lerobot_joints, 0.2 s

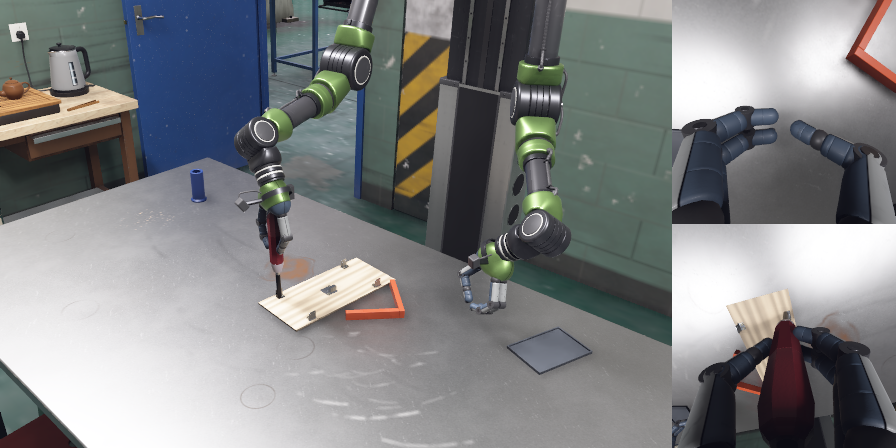R joints -6 19 62 40 -70 101, 584 -96 155, -1 1 -100, -26 -97 -1, 19, tips 0 -18 144, 12 18 146, -12 17 145. L joints 35 -5 73 39 -98 24, 373 281 62, 30 -20 -93, -33 -94 10, 12, tips 0 15 130, 12 -14 131, -12 -14 131. Torso joints 827. Base. Camera 1408 800 836, -67 -59 -46, -67 75 2
{"right_j1.pos": -6.4, "right_j2.pos": 19.0, "right_j3.pos": 62.5, "right_j4.pos": 40.0, "right_j5.pos": -70.2, "right_j6.pos": 101.3, "right_grip.pos": 15, "right_thumb_x.pos": 0.0, "right_thumb_y.pos": -17.9, "right_thumb_z.pos": 144.2, "right_index_x.pos": 11.5, "right_index_y.pos": 18.1, "right_index_z.pos": 145.5, "right_middle_x.pos": -11.5, "right_middle_y.pos": 17.5, "right_middle_z.pos": 144.9, "left_j1.pos": 34.6, "left_j2.pos": -5.4, "left_j3.pos": 72.5, "left_j4.pos": 39.5, "left_j5.pos": -97.5, "left_j6.pos": 23.6, "left_grip.pos": 9, "left_thumb_x.pos": 0.0, "left_thumb_y.pos": 15.0, "left_thumb_z.pos": 129.6, "left_index_x.pos": 11.5, "left_index_y.pos": -14.0, "left_index_z.pos": 130.8, "left_middle_x.pos": -11.5, "left_middle_y.pos": -13.7, "left_middle_z.pos": 130.7, "t1.pos": 826.7, "forward.pos": 0.0, "left.pos": 0.0, "turn_left.pos": 0.0}

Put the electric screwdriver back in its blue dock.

{"right_j1.pos": -6.6, "right_j2.pos": 18.5, "right_j3.pos": 62.8, "right_j4.pos": 39.7, "right_j5.pos": -69.9, "right_j6.pos": 101.4, "right_grip.pos": 3, "right_thumb_x.pos": 0.0, "right_thumb_y.pos": 0.3, "right_thumb_z.pos": 137.0, "right_index_x.pos": 11.5, "right_index_y.pos": 0.7, "right_index_z.pos": 139.1, "right_middle_x.pos": -11.5, "right_middle_y.pos": 2.8, "right_middle_z.pos": 140.1, "left_j1.pos": 34.6, "left_j2.pos": -5.4, "left_j3.pos": 72.6, "left_j4.pos": 39.5, "left_j5.pos": -97.6, "left_j6.pos": 23.6, "left_grip.pos": 9, "left_thumb_x.pos": 0.0, "left_thumb_y.pos": 15.2, "left_thumb_z.pos": 129.8, "left_index_x.pos": 11.5, "left_index_y.pos": -14.1, "left_index_z.pos": 130.7, "left_middle_x.pos": -11.5, "left_middle_y.pos": -13.1, "left_middle_z.pos": 130.7, "t1.pos": 826.3, "forward.pos": -0.1, "left.pos": -0.2, "turn_left.pos": 0.0}
